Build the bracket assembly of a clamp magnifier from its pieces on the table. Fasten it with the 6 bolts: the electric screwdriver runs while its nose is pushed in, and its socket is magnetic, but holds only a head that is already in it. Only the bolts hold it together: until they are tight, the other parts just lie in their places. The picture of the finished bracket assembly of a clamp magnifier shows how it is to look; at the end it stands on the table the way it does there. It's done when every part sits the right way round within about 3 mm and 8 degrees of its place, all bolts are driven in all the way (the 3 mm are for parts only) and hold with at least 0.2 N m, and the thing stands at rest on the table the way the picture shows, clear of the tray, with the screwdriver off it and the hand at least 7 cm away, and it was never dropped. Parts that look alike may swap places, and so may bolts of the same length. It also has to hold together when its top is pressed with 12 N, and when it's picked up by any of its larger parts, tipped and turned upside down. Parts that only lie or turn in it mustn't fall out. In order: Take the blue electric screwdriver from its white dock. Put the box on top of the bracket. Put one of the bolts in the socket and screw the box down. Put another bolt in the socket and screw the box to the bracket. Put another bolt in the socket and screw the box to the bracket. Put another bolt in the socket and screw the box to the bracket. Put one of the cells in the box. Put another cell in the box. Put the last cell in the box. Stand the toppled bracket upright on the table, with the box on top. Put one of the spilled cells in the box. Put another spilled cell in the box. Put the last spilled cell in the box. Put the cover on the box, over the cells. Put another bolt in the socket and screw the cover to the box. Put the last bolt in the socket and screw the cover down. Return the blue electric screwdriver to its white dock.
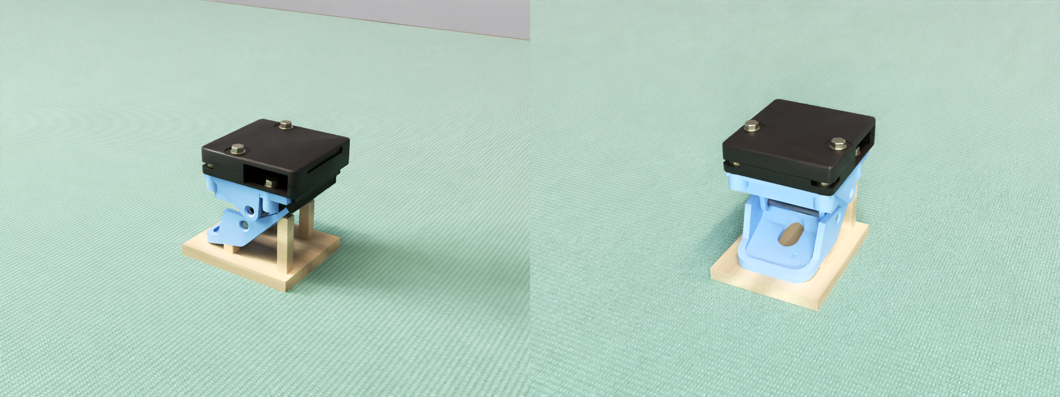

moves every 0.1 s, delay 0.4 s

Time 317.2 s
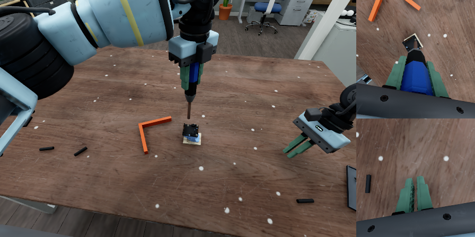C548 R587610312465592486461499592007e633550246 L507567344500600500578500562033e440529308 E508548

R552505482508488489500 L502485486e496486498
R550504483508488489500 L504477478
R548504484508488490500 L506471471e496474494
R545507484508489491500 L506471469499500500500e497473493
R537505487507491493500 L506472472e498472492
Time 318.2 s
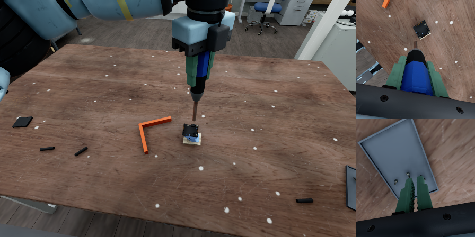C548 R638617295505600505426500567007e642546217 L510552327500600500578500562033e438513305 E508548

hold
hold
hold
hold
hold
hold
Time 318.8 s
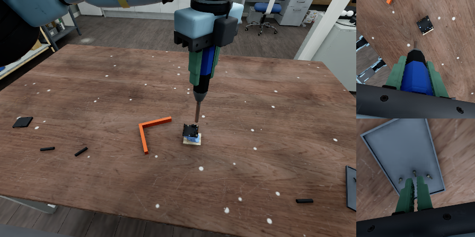C548 R639618294506600506425501566007e642546217 L510549325500600500578500563033e439512304 E508548

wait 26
R500501500
R500503500501500500500
R500505500
R500506500
R500506500500501500500
R501506500
R501505500
R500505500
R500504500
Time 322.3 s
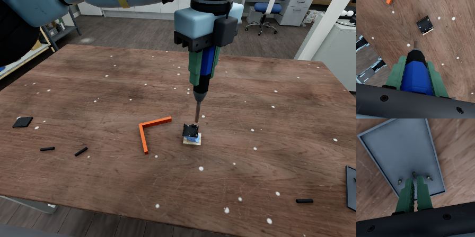C548 R639621295506600506425500566007e642546217 L510549325500600500578500563033e439512304 E508548

R500503500
R500500500
hold
hold
hold
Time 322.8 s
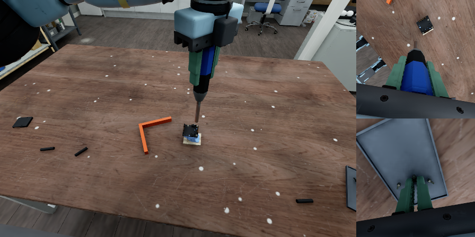C548 R639623295506600506426500567007e642547218 L511549325500600500578500563033e439512304 E508548

hold
hold
R500500500500500500493
hold
hold
R500500500501500500500
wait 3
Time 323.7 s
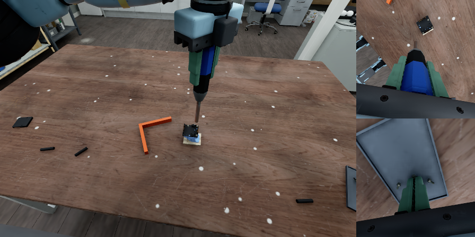C548 R639623295506600506426500567002e642547218 L510549325500600500578500563033e438512304 E508548

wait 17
R500497500
R500493500
R493488501498502501500
R483484503496504503500
R468485506493507507500
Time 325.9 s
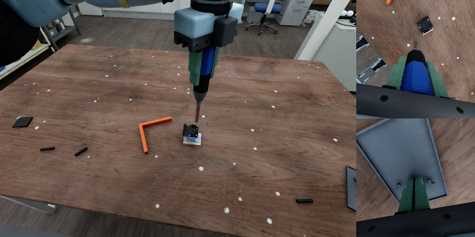C548 R639623295506600507426500567002e642547217 L510549325500600500578500563033e438512304 E508548

R454490508490509511500
R447493510489511512500
R445494510489512513500
R445495511490512514500e491505530
R446496512491511514500
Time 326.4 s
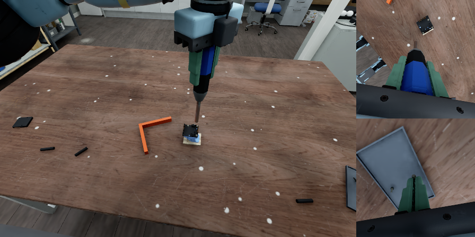C548 R626616297496600497433499574002e641547224 L511549325500600500578500563033e439512304 E508548

R446495513492511515500
R445495512492512515500
R445494512493512515500
R445494513493512516500e490508520
R445493514494512516500
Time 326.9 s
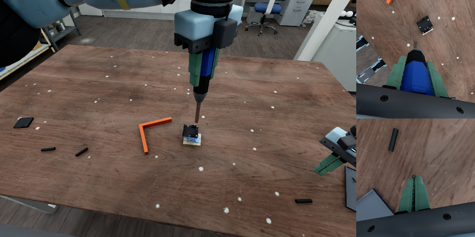C548 R596614303469593483451500587002e636552240 L511550325500600500578500563033e438512304 E508548

R446492514495512516500
R446492514496512517500
R445492514497512517500
R445492514498512517500e489514511
R445493514498512517500
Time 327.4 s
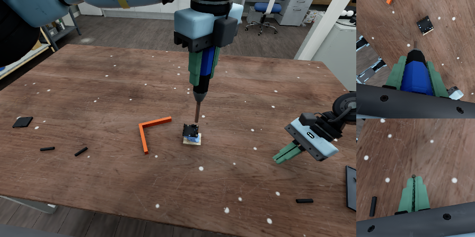C548 R566609310440578482472501596002e630557250 L510549325500600500578500563033e438512304 E508548

R446494514499512517500 L500502500500501500500
R446493515500512517500 L500506500500503500500
R447492515501512517500 L499512501500507500500
R450491514502512516500 L499518502500509500500
R459493512502510513500e485518506 L498517502500509500500
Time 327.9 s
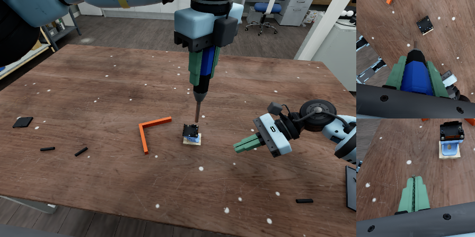C548 R536606318416554494493501600002e623566257 L511550325500600500578500562033e438512304 E508548

R471495508501507510500 L499511501500507500500
R484497505501504506500 L499506501
hold
hold
hold
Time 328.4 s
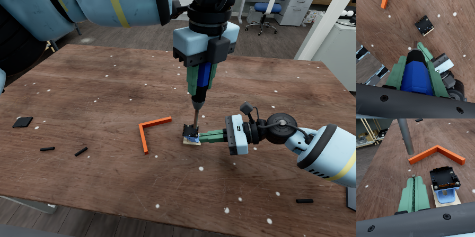C548 R512602324405530511512501599002e614577261 L510558326500600500586500550033e437517305 E508548

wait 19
L501502499500502500500
L501506499500503500500
L501508498500503500500
L500506499500504500500
L500505499
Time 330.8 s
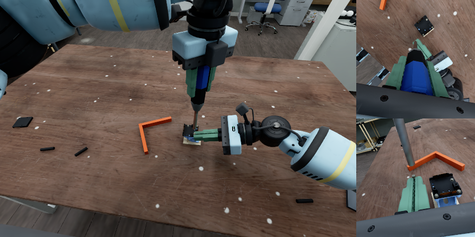C548 R510601325405528512513500599002e614578261 L510559326500600500587500550033e437518306 E508548

L500503500
L500502500
L500501501
L499501500500499500500
L498500499500498500500
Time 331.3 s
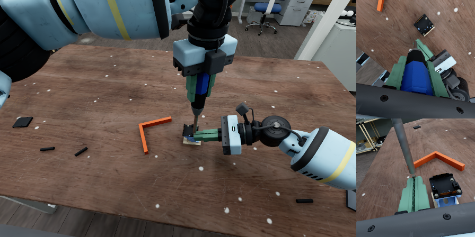C548 R510601325405528512513500599002e614578261 L510563325500600500589500545033e437520306 E508548

L499500498500497500500
L501499498500497500500
L502499499500497500500
L502500501500497500500
L501500501500500500500
